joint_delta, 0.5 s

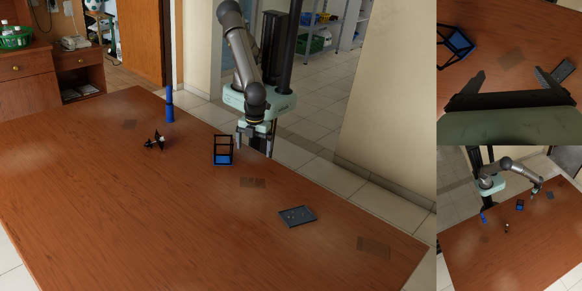R joints -19 46 37 94 -28 50 49, 423 400 146, -6 4 -100, -29 96 6, 110. Torso joints 536. Base. Camera 1292 1105 848, -59 -61 -53, -73 68 4

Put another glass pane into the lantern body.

R467585488477391465383500 B500500500
